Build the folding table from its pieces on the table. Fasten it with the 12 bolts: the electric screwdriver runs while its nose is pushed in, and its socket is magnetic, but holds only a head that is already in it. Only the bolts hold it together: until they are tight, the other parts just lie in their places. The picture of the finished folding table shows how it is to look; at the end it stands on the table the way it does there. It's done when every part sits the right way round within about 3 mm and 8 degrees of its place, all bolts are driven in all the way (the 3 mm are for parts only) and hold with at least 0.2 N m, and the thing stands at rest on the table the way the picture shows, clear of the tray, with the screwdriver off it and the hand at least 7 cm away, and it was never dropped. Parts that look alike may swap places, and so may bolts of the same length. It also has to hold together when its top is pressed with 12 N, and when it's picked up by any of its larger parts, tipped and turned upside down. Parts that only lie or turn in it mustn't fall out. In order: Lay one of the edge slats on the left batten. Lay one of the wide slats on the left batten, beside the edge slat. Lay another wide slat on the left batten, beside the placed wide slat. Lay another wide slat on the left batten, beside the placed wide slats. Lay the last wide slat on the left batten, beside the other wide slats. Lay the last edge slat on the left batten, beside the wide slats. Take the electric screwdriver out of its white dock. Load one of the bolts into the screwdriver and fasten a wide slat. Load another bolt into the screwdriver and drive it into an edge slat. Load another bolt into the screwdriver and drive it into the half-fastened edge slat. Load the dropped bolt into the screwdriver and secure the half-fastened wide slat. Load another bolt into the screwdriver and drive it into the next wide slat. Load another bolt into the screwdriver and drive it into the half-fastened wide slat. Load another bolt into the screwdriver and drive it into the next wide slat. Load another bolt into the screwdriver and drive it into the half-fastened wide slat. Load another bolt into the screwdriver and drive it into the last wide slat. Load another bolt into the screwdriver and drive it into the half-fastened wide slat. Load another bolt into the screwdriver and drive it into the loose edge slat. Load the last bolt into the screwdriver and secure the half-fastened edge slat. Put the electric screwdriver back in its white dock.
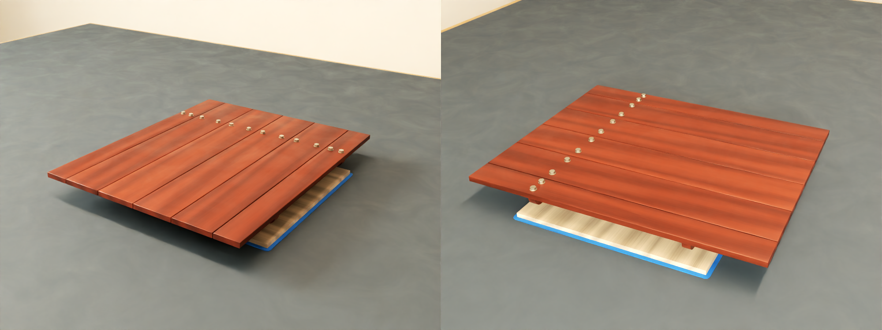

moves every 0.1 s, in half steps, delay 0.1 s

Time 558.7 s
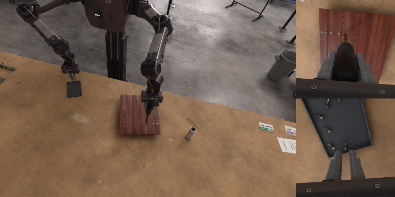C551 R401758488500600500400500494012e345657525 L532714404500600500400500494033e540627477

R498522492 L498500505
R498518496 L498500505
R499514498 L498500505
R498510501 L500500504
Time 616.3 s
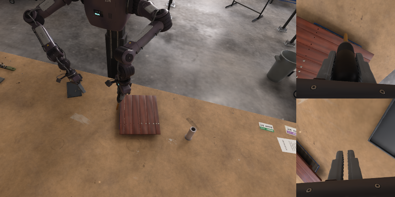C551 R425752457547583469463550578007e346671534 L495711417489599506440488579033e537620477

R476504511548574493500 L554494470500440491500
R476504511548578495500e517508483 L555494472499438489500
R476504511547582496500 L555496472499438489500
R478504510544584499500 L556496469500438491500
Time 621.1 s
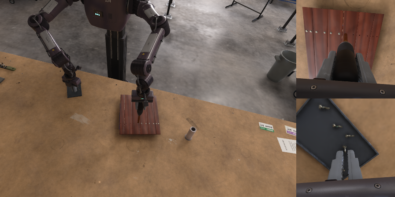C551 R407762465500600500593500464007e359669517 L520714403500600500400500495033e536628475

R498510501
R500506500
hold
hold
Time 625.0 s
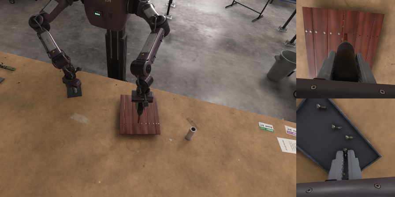C551 R406764465500600500593500464007e360669517 L520715403500600500400500495033e536627475

hold
L500496504
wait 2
R499500503500500500493
L500498504
L500500504
L500502504
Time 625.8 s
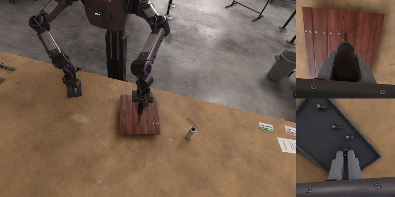C551 R407764465500600500593500464002e360669517 L520716403500600500400500495033e536628475

L498504505
L498504505
L498506505
L498510505499500498500
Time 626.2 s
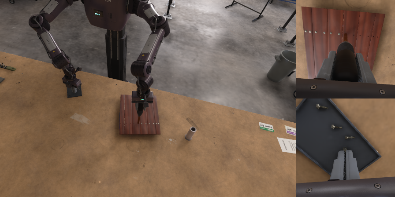C551 R406764465500600500593500464001e360669517 L520717404500600500400500495033e536628475

L500510504
L502510504
L502512504
hold
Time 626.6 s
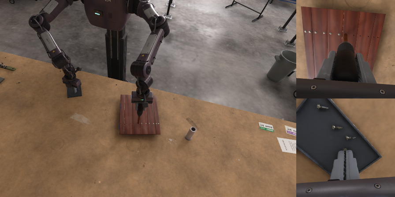C551 R406764465500600500593500464001e360669517 L520717404500600500400500495033e536629475

L500510504
hold
hold
L502510504
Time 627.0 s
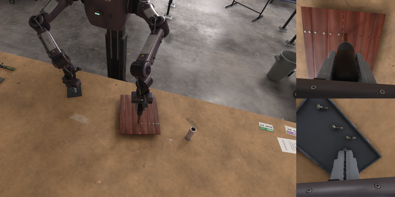C551 R406764466500600500593500464001e360669517 L520718404500600500400500495033e536629475

hold
hold
hold
L500510504
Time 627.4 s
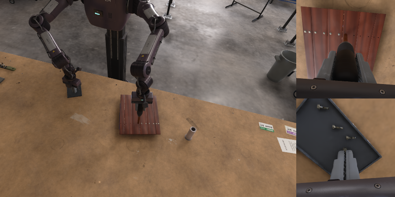C551 R406764466500600500593500464001e360669517 L520718404500600500400500495033e535629475

hold
L502510504
hold
L502510504
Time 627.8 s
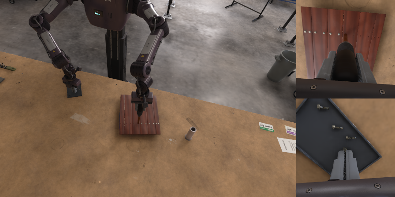C551 R406764466500600500593500464001e360669517 L520718404500600500400500495033e535629475

hold
hold
L502510504
L502512504
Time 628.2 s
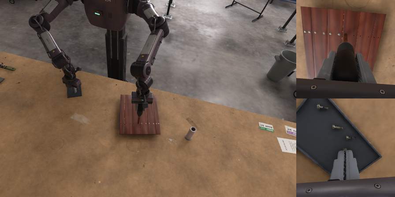C551 R406764466500600500593500464001e360669517 L520718404500600500400500495033e535629475

hold
hold
L500510504
hold
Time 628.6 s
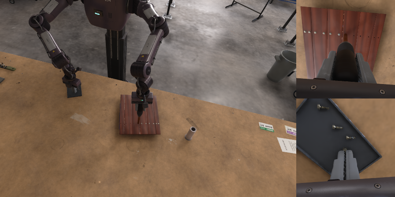C551 R406764466500600500593500464001e360669517 L520718404500600500400500495033e535629475

hold
L502510504
hold
hold
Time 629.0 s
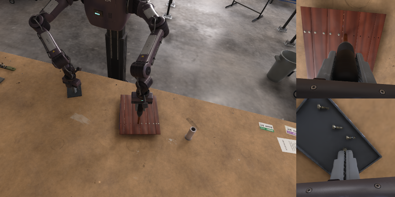C551 R406764466500600500593500464001e360669517 L520718404500600500400500495033e535629475

hold
L502510504
hold
hold
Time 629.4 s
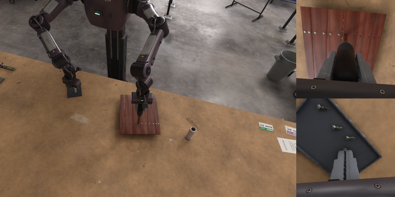C551 R406764466500600500593500464001e360669517 L520718404500600500400500495033e535629475

hold
hold
hold
hold
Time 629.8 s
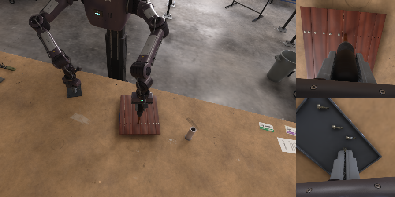C551 R406764466500600500593500464001e360669517 L520719404500600500400500495033e535629475

hold
hold
hold
hold
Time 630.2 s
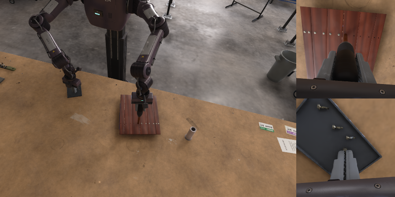C551 R406764465500600500593500464001e360669517 L520719404500600500400500495033e535629475

hold
hold
L500508504
hold
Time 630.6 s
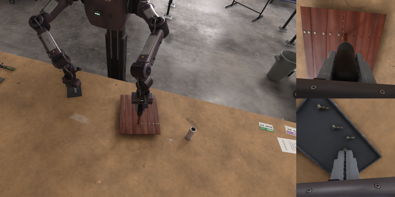C551 R406764465500600500593500464001e360669517 L520719404500600500400500495033e535629475

hold
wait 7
R498496501 L502506504
R498488501 L502504504
R502482499497492499500 L500496504
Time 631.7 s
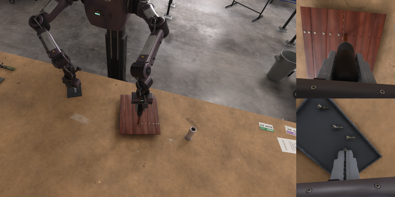C551 R406763465500600500593500464001e360669517 L520718403500600500400500495033e535629475

R508478498496480495500 L500484504
R512480497494460492500 L494474507
R517484494489438490500e485482501 L484460514501504502500
R522490494483426488500 L462460527503508505500e499478503
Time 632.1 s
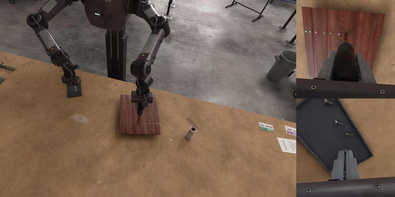C551 R410759464507600494600493502001e356666518 L518713405499600500400499497033e537627476

R523496493481422489500 L437470540503514507500
R523500492478418490500 L419482549504518509500e496484502
R524500491474412492500 L410490553505520511500e492484502
R524498491472412493500 L407492557506520513500
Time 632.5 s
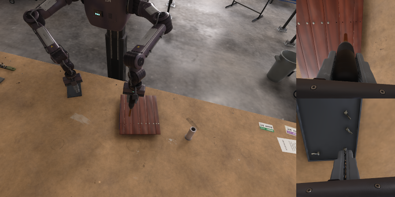C551 R415758461520597486577493563001e352663520 L500710415492600504401492511033e539622477

R524498491469418495500e492484502 L406492559506522513500
R525498493465420496500 L408494558504522514500
R526496490462416500500 L406494555504520514500
R524498491461418501500 L408496554504520514500e478506490
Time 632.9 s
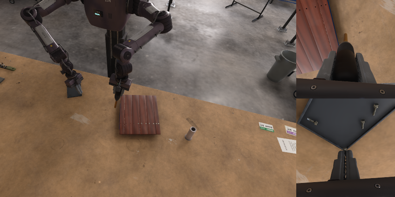C551 R420758459532592479532511594001e350660521 L481709426484598509405483524033e538622477

R524498489459422502500 L409496556504522514500
R524496489456424505500 L413496554502520514500
R526496490451422508500e503488492 L420500551502518514500
R527496492446422508500 L442504536502514510500
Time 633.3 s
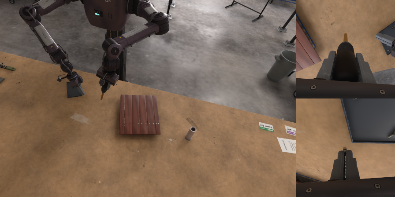C551 R426758456544585471474543587001e349657520 L462709437476596514412472538033e535624475

R528496489444424508500 L475502516
R526496490443430511500
R524496491444434513500e511494486 L503496501
R525496493441436515500
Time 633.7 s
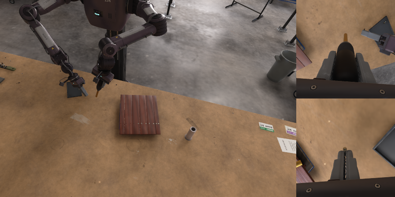C551 R432757454555575464434566536001e350656519 L459710439475596515413471540033e533625475

R525494493436436514500
R523494492435438517500e510518498 L500496504501500502500
R522494490435444517500e507530506
R523496492433446518500 L493502508499502503500e490498498
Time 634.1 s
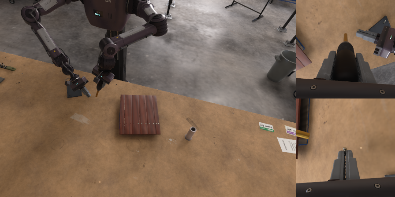C551 R438756451566562457425554462001e352659518 L458710439474595516414470540033e533625475

R523496492428446521500e513528500 L478510515499504503500
R523494492431452521500 L477514517501504502500
R520494495438460518500e512528503 L486512513501502502500
R517494494450470515500 L496508506
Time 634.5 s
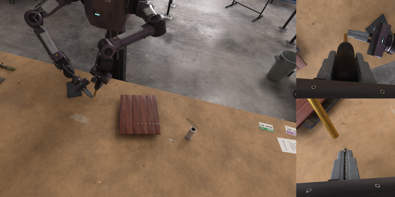C551 R442756449573550453440513421001e355664518 L454713441473595516415469542033e532626474

R513496499465480510500
R507496501479488508500
R502498504
hold
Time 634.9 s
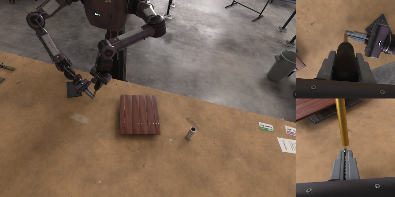C551 R444755449574547452446499416001e356665518 L454714442473595516415469542033e532627474

hold
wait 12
L500498504
L501502506
L501502506
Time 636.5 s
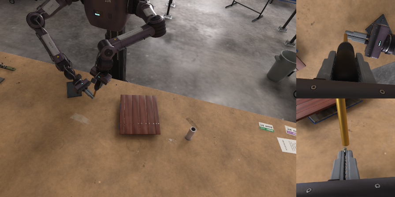C551 R444755449574547452446500416001e356665518 L454714442473595516415469542033e532627474

L500502504
L500504504
L500504504
L501502506
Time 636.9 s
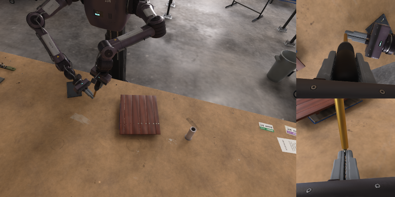C551 R443755449574547452446500416001e356665518 L454716442473595516415469542033e532628474

hold
L503498505496512502500
L504498503493524503500
L502500499492530506500
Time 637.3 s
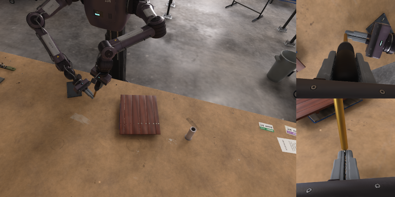C551 R443755449574547452446500416001e356665517 L455716443473595516418469548033e532627474

L500498500492530506500
L497496499491530504500
L496494502491530504500
L495494504491530504500
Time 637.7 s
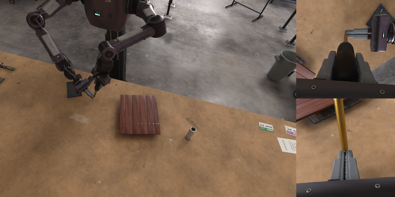C551 R444755449574547452446500416001e356665518 L454716442473595517433469568033e531626474

L496494506490530507500e491488500
L499494507490528507500
L501494506493528508500
L503496505493530508500
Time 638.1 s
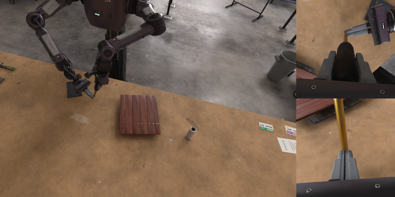C551 R443755449574547452446500416001e356665518 L454716443474595515451473583033e531623474

L503498505493532508500
L502498504491542509500
L498498501487554510500
L498498501483564510500e481482498
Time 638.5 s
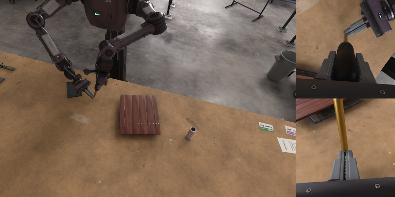C551 R443755449574547452446500416001e356665518 L454716443473595516480478595033e530622474

L499496503480572514500
L502498504478576515500
L502498504478576515500
L500496504480574514500
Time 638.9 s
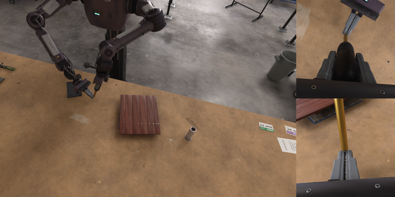C551 R443755449574547452446500416001e356665518 L454716442473595516535495593033e529618475

L500496504481568511500
L500498504486548509500e493502499
L499498503494528505500
L501498502497512504500
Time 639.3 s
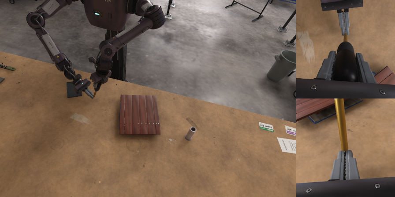C551 R443755449574547452446500416001e356665518 L454716443473595516571509569033e528616475

hold
hold
L500496504
hold
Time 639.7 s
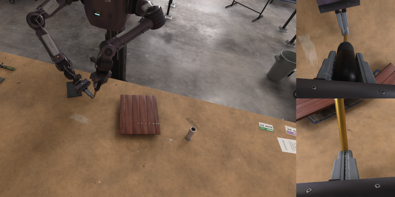C551 R443755449574547452446500416000e356665518 L454716442473595516574510567033e528616475

hold
hold
hold
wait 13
R501500502499500498514
